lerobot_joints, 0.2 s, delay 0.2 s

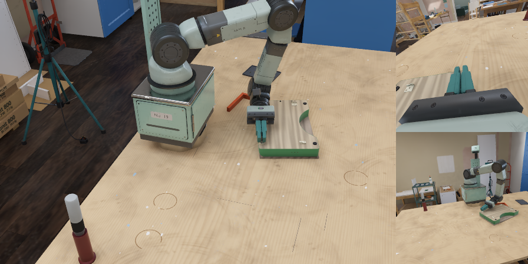R joints -29 73 13 120 -76 81 15, 308 -14 827, 27 -91 -31, -96 -28 0, 6. Camera 557 -1236 1749, -30 76 -58, 94 34 -5
{"j1.pos": -28.6, "j2.pos": 72.7, "j3.pos": 12.7, "j4.pos": 119.9, "j5.pos": -76.3, "j6.pos": 80.6, "j7.pos": 15.1, "grip.pos": 7}

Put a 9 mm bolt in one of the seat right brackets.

{"j1.pos": -28.6, "j2.pos": 73.2, "j3.pos": 12.5, "j4.pos": 119.5, "j5.pos": -76.4, "j6.pos": 80.5, "j7.pos": 15.2, "grip.pos": 0}
